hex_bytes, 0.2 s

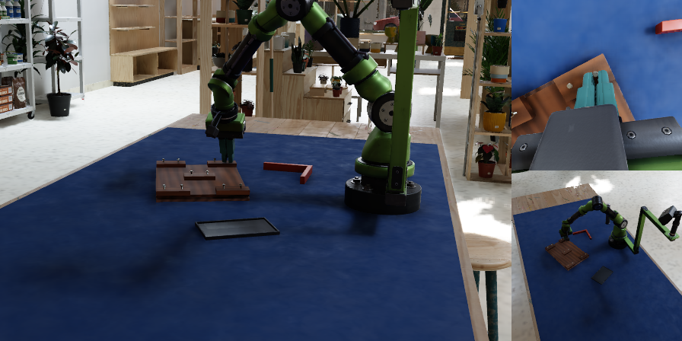R -64 390 1792, 6 92 39, 99 0 -15, 6. Camera 434, 1 23 97, 100 -2 0

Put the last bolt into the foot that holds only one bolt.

800800800800800800CE9
